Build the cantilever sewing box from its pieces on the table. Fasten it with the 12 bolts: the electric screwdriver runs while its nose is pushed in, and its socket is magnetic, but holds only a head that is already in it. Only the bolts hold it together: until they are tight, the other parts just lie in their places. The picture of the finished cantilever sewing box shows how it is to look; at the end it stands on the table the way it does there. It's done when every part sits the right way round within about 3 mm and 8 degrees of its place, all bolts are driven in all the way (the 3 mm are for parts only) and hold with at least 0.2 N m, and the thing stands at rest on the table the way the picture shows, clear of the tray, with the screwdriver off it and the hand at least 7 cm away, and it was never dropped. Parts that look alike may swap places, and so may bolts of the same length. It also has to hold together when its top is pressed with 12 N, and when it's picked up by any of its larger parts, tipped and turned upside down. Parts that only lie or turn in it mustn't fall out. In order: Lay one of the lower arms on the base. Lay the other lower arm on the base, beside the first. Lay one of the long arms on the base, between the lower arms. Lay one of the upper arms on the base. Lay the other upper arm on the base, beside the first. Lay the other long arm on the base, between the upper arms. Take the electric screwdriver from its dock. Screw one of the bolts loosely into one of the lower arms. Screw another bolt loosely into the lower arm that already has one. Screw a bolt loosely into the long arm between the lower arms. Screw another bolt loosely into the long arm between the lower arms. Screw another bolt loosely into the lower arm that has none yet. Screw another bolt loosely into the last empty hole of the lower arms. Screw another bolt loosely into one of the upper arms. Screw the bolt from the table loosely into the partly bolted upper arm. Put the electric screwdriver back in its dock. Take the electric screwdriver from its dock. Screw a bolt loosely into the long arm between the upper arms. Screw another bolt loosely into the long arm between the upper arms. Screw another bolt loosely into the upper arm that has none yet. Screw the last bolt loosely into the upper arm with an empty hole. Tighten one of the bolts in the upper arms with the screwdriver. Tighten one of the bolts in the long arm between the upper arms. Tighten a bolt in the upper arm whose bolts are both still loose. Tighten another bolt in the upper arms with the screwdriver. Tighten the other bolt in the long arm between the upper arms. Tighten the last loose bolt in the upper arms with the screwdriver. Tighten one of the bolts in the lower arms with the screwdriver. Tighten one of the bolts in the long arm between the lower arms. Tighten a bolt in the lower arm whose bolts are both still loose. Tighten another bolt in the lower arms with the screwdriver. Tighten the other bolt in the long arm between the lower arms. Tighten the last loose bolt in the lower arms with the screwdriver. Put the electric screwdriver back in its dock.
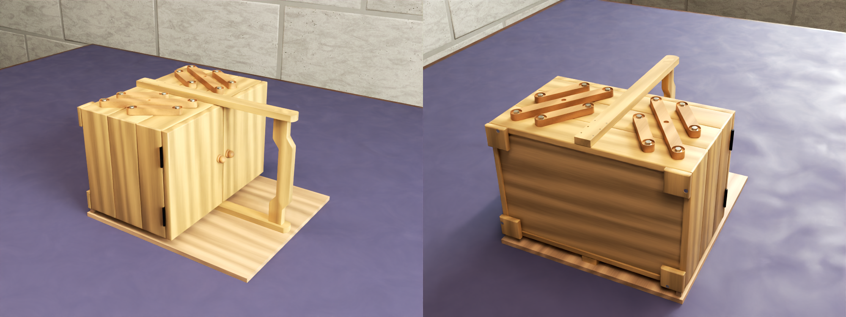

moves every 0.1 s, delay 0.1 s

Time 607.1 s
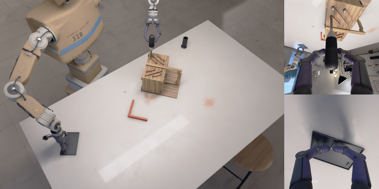C557 R383839374503599487476514596007t500488630i500511630e340743410 L515761518498576435600501498028t500522645i500477646e499710616

L499501501
L499500501
L499500502
L499500502
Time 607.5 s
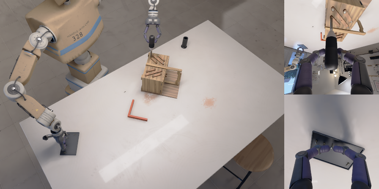C557 R383839374503599487476514596007t500488630i500511630e340743410 L516762518498576435600501498028t500522645i500477646e499711616

hold
L500500502
L500498502
hold
L499498501
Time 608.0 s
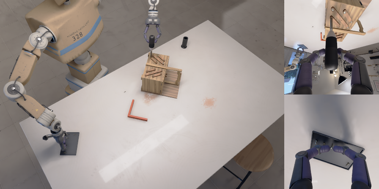C557 R383839374503599487476514596007t500488630i500511630e340743410 L516762518498576435600501498028t500522645i500477646e499711616

hold
hold
hold
hold
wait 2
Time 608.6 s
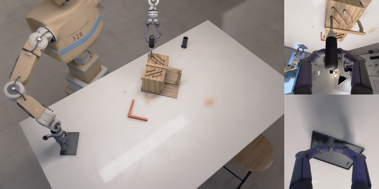C557 R383839374503599487476514596007t500488630i500511630e340743410 L516762518498576435600501498028t500522645i500477646e499711616

hold
hold
hold
hold
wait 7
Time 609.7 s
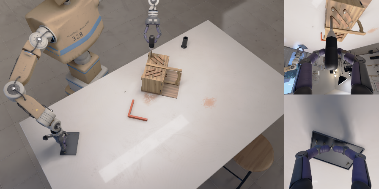C557 R383839374503599487476514596007t500488630i500511630e340743410 L516762518498576435600501498028t500522645i500477646e499711616

hold
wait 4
L499499502
L499501502
L499502502
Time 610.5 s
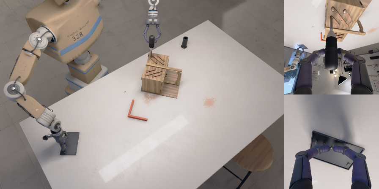C557 R383839374503599487476514596007t500488630i500511630e340743410 L515762518498576435600501498028t500522645i500477646e499711616

L499504502
L500505502
hold
L500504502
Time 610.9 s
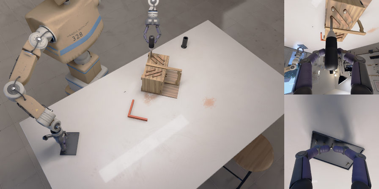C557 R383839374503599487476514596007t500488630i500511630e340743410 L515763518498576435600501498028t500522645i500477646e499712616

hold
L499504502
hold
hold
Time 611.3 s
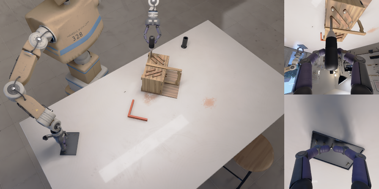C557 R383839374503599487476514596007t500488630i500511630e340743410 L516764518498576435600501498028t500522645i500477646e499712616

hold
Lt500473488
hold
hold
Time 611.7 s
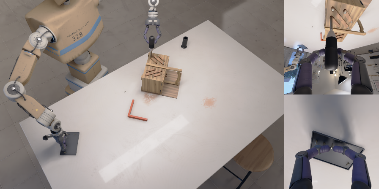C557 R383839374503599487476514596007t500488630i500511630e340743410 L515764518498576435600501498028t500522645i500477646e499712616

hold
hold
L499501503
L499499503
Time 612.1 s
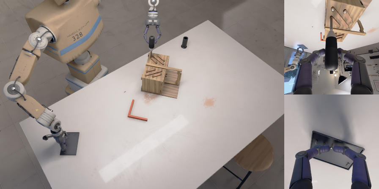C557 R383839374503599487476514596007t500488630i500511630e340743410 L515764518498576435600501498028t500522645i500477646e499712616

L499498502
L500497502
L500496502
L499494501
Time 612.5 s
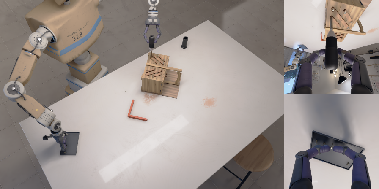C557 R383839374503599487476514596007t500488630i500511630e340743410 L516763518498576435600501498028t500522645i500477646e499711616

L499491501
L499489501
L499490502
L499491502
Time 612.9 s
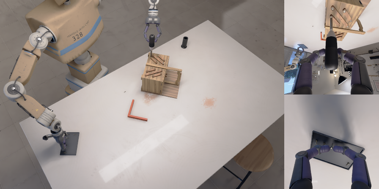C557 R383839374503599487476514596007t500488630i500511630e340743410 L516760518498576435600501498028t500522645i500477646e499710615

L500493502
hold
L499497501
hold
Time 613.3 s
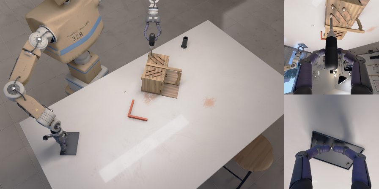C557 R383839374503599487476514596007t500488630i500511630e340743410 L516758518498576435600501498028t500522645i500477646e498709615

hold
hold
hold
hold
hold
hold
hold
hold
hold
Li500541477
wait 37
R500500501500499500500
R500502501
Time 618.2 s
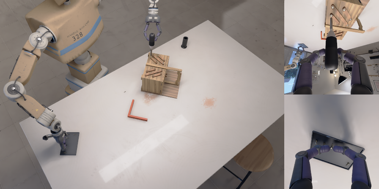C557 R383839374503599487476514596007t500488630i500511630e340743410 L516758518498576435600501498028t500522645i500477646e498709615

R499503501
R499503501
R499503502
R499502502
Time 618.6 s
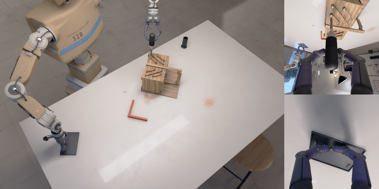C557 R383841374504599487476513596007t500488630i500511630e341744410 L516758518498576435600501498028t500522645i500477646e499709615

R499502501
R499502501
R500498501
Ri500501502
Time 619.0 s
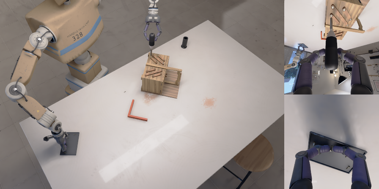C557 R383842375503599487475513596006t500488630i500511629e341745410 L516758518498576435600501498028t500522645i500477646e499709615

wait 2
Ri500501501
hold
R499499501
hold
R499501501
R499502501t500505500i500496500
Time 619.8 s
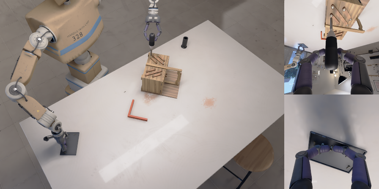C557 R383842374503599487476513596007t500488630i500511630e341745410 L516758518498576435600501498028t500522645i500477646e499709615

R499501501i500496501
hold
Rt500504500i500497501
Rt500499500i500501501
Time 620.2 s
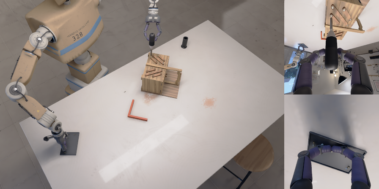C557 R383843375503599487475513596000t500492630i500507629e341745410 L516758518498576435600501498028t500522645i500477646e499709615

Rt500501498i500497498
Rt500501498
R500496501t500503498i500496499
R501494501502500501500
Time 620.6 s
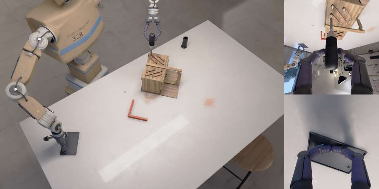C557 R383842375503599487475513596000t500492629i500507629e341745410 L516758518498576435600501498028t500522645i500477646e499709615

R504496502506500502500i500496499
R507498503509500503500t500504498i500495497
R508498504510500503500i500494497
R507499504509500503500t500505498i500493496
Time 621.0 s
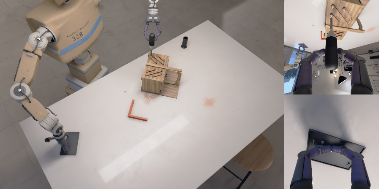C557 R386842375500600499475501597000t500493629i500506630e350747409 L516758518498576435600501498028t500522645i500477646e498709615

R503501503505500502500t500505497i500492495
R501502502502500501500t500506497i500491495
R500503502
R500503502t500503498i500494497
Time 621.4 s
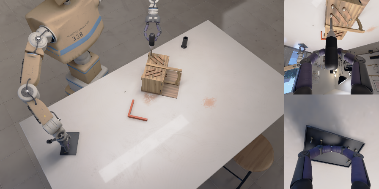C557 R387843376498600505475495597000t500493629i500507630e356748409 L516758518498576435600501498028t500522645i500477646e498709615

Rt500501500i500499500
Rt500498500i500501500
R499503502t500497501i500502500
hold
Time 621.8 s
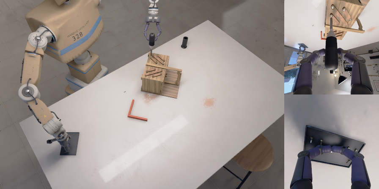C557 R387843376498600504475495597000t500493628i500507629e356748409 L516758518498576435600501498028t500522645i500477646e499709615

hold
Rt500499502i500500501
Rt500500501i500497500
hold
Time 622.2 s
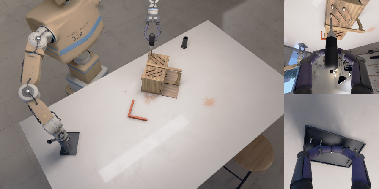C557 R387843376498600504475495597000t500493627i500508629e356748409 L516758518498576435600501498028t500522645i500477646e499709615

hold
Rt500501501i500497499
Rt500502500i500496498
R499500501i500495498
R499495502t500503500i500494498
R499490502t500503499i500493497
